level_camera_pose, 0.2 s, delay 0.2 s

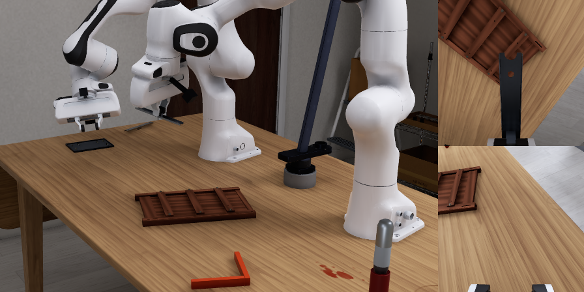R -389 610 2065, 20 64 -74, -98 12 -16, 34. L -147 474 1768, -7 99 12, -57 5 -82, 7. Camera 774, 0 31 95, 100 -2 0
R403653766520564426402512484034 L463618692493599512443505418007

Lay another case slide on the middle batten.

R393654788518574435410486459034 L463618695494599510485509401000
